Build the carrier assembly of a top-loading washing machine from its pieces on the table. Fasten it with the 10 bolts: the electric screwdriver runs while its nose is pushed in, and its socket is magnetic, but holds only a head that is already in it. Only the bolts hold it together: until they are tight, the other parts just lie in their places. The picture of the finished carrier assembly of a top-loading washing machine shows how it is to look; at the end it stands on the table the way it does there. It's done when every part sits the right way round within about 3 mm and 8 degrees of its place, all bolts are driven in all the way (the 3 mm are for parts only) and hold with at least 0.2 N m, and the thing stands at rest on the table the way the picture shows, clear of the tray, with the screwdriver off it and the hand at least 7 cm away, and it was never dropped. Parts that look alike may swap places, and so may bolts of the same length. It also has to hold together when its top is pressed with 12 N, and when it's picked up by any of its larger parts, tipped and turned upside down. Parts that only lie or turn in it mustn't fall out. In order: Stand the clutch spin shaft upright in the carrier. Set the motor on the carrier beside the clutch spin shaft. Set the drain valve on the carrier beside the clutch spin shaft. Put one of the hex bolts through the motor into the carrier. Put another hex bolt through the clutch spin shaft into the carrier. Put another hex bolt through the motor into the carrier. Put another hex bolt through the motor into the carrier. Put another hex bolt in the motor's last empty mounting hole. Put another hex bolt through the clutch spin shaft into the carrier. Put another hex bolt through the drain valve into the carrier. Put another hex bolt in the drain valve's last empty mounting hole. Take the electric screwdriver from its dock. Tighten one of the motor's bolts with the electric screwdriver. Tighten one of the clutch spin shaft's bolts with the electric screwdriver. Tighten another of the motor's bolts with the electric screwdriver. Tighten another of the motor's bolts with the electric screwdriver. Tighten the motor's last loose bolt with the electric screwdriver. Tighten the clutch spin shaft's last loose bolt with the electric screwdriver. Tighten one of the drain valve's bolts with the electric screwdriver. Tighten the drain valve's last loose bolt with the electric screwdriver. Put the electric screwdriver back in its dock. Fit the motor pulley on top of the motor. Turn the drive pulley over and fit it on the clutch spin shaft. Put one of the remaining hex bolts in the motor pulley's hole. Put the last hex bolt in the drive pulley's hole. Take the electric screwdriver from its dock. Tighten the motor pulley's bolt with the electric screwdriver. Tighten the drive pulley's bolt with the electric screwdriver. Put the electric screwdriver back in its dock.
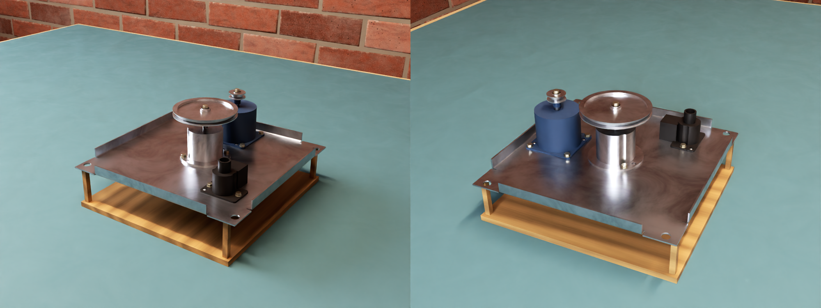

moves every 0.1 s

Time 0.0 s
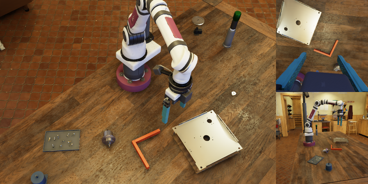C553 R535708383500600500429500429080

hold
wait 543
R499502501502502499500
R497505503504504498500
R493509506507508495500
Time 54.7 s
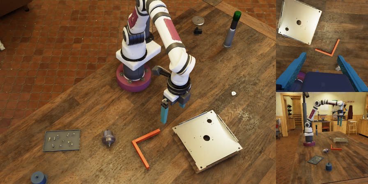C553 R534709384502600504426505432080

R489512509511513493476
R485517511515519490500
R482521513518523488500
R481523514520526487500
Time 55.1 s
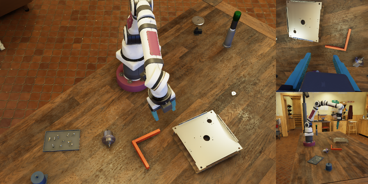C553 R528717389522595523413530460056

R480524515520528486500
R480523514520529485500
R481522513519530485500
R482521511518530486500
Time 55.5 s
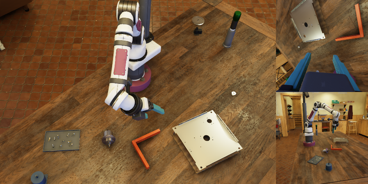C553 R520727395554578532416554510056

R482521510517531486500
R481520508516531486500
R480521507516531486500
R480520506515531487500
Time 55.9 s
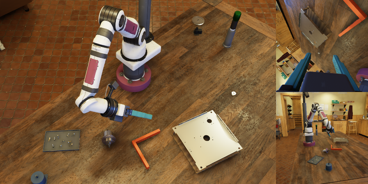C553 R511735398580557517445561557056

R479520506515532487500
R479519505515532488500
R479519505515532488500
R479520504515532487500
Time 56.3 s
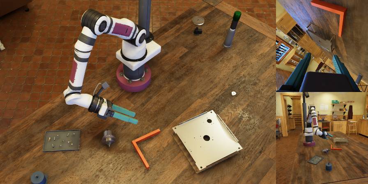C553 R503743400591540486491551585056

R478521503515532487500
R477522503515532488500
R475522504515532488500
R475523505515532487500
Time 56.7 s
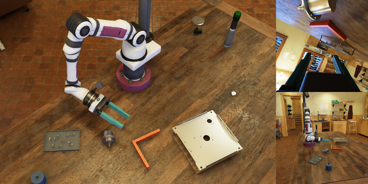C553 R492752401582529451541529587056

R475523505515532487500
R475523505515532487500
R475523506515532487500
R475523506515531487500
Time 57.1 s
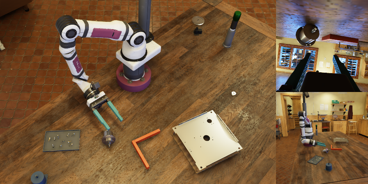C553 R481762403558528423580500560056

R476523505515529487500
R479521502513525489500
R484518499510520491500
R490513497507514494500
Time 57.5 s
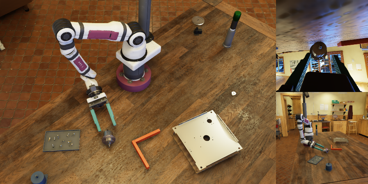C553 R473771404535533413593478529056

R495509496505509497500
R498506495503505499500
R500503495
R501501497
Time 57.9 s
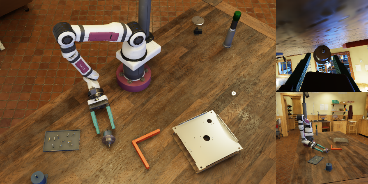C553 R473773402530536412594475523056

hold
hold
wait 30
R500500499
R501501498
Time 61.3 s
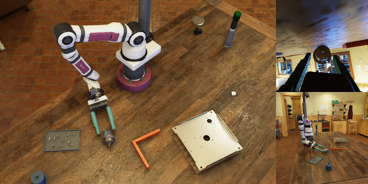C553 R473773401530536412594476523056

R502502496
R504503494501500500500
R505503492
R504503490
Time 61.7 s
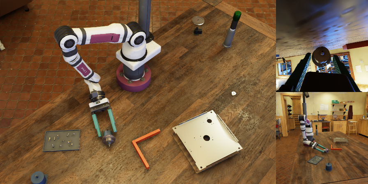C553 R475774399531537412594475523056

R503503490
R502503492
R502503494
R502502496
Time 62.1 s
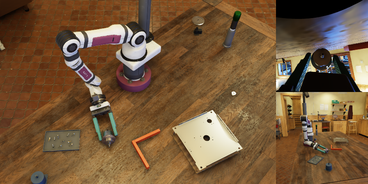C553 R476775395531537412594475523056

R501501498
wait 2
R500500500500500500460
R500500500500500500460
R500500500500500500460
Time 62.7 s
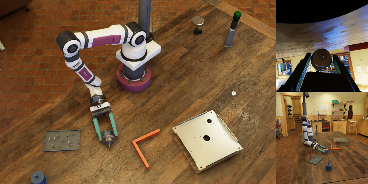C553 R476776395530537412594476522053

R500500500500500500460
R500500500500500500460
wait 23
R500499500
R500497500
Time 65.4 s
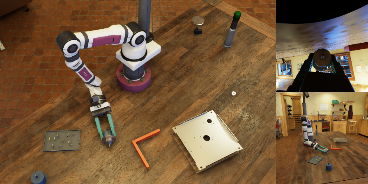C553 R476775395530537412594476522040

R501493500500499501500
R502489500500498501500
R506486500499495502500
R512485499498489505500
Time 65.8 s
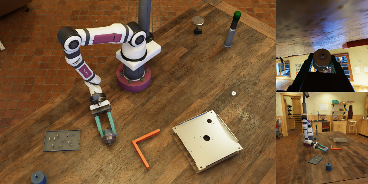C553 R477771395533538413594477525040

R519484499497483508500
R526485500496477510500
R532486502495472512500
R537488502494467515500
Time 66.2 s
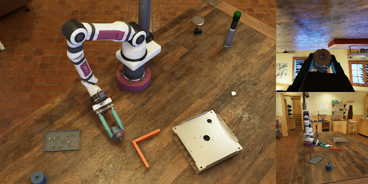C553 R487765395553540425583492554040

R538490502492465516500
R537491503491465516500
R536492503490465516500
R536492503490465516500
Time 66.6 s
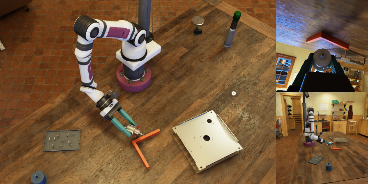C553 R503762396573549453545517588040

R535492503489466516500
R535491503487466516500
R534491502486466515500
R534492502486466515500
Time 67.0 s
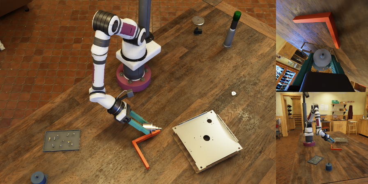C553 R518759398576562481493538592040

R534492502485466514500
R533491501484467513500
R533491500483467513500
R533491499482467513500
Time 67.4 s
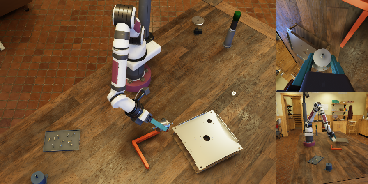C553 R532755398566575501443549566040

R533491498482468512500
R533491497481468511500
R533492497480468510500
R532492496479468509500
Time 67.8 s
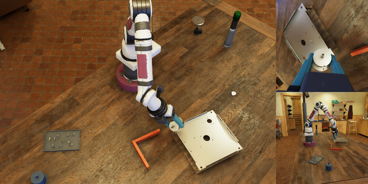C553 R546752398549587505414548518040

R532493496478468508500
R534495496478468508500
R535496495477469507500
R536497494476469506500
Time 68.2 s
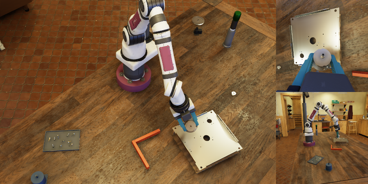C553 R560750396537593496413533464040

R535498494476470504500
R533500494478472503500
R529502495481476503500
R524504495484481502500
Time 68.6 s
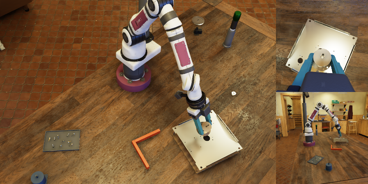C553 R572750394536592483432513428040

R518506497488487501500
R510510498493492500500
R504513500497496500500
R501515500
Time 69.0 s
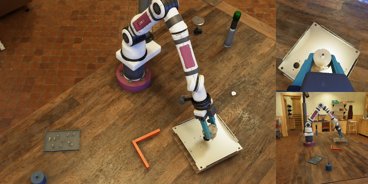C553 R579755392538589476446500416040

R500514500
R499511500
R499508501
R499506501
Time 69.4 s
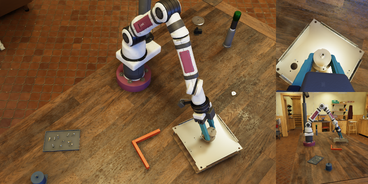C553 R579759393538589476446500416040

hold
R500501500
hold
hold
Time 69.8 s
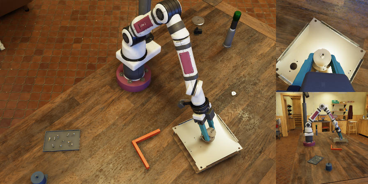C553 R579761393538589476446500416040

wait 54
R499501500
R499503500
R500503500
R500503500
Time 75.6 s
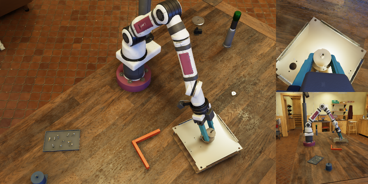C553 R579762393538589476446500416040

R500502500
R501501499
R501501499
R502501500500500499500
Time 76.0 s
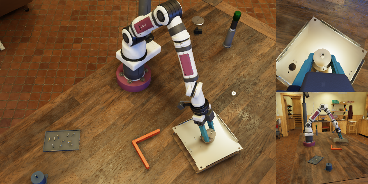C553 R579763392538589476446500416040

R501500501498500496500
R500500502496499494500
R498500503496499492500
R498501503495500491500
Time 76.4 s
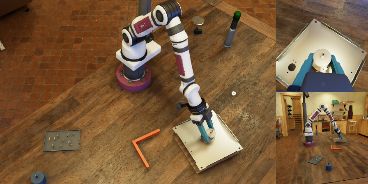C553 R579762393545585472446501416040

R497502502495501493500
R498503501497500496500
R499504500
R499505500
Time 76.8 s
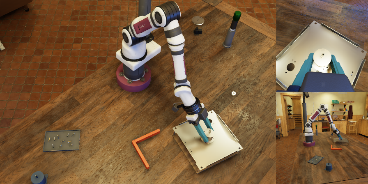C553 R578764393551580468446500416040

R499505500
R499504500
R499503500
hold
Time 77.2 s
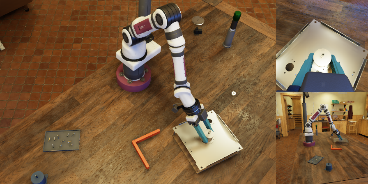C553 R578765393551580467446500416040

hold
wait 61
R499503500500500501516
hold
hold
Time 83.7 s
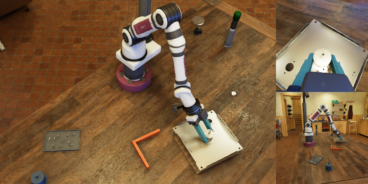C553 R578765393551580467446500416047

hold
R500500499
hold
R500499500
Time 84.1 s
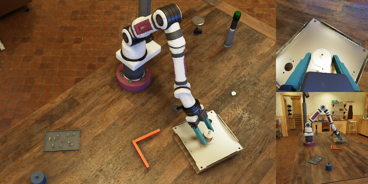C553 R578766393550580467446500416056

R500498501
R499496502
R497494502
R494491502
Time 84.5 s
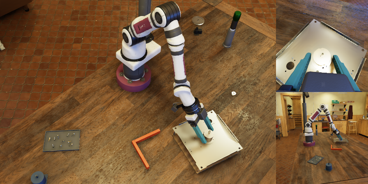C553 R577764393550580467446500416056

R489488502501501500500
R483488501501503500500
R475490499501504501500
R466493496502506501508
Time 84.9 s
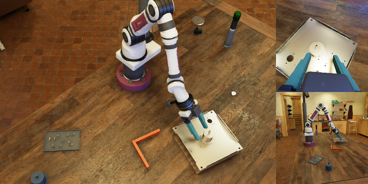C553 R570759394549580467443501418056

R458496492503508502500
R452500489504510502500
R448503487504511503500
R446504486504511503500
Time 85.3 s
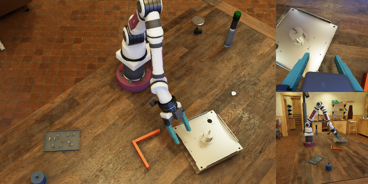C553 R548759389542584465432504427064

R445504487503512503500
R445504487503512503500
R446504487503512503500
R445504486502512503500
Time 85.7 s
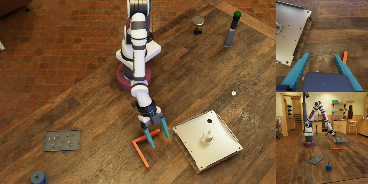C553 R526760383534586462421505439064

R445503486502513503500
R445503487502513502500
R446504487502512502500
R445504487501512503500
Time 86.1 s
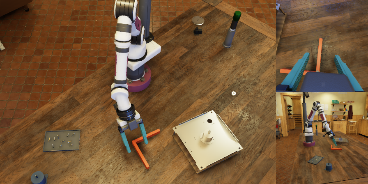C553 R503762378526588460412505454064

R444503486501513503500
R444502486501513502500
R445503486501513502500
R445503486500513503500
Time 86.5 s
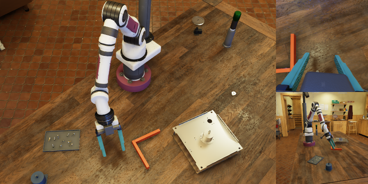C553 R480763372517589457405504470064

R444502485500513503500
R445502485500512502500
R446501485499512502500
R446501486499513502500
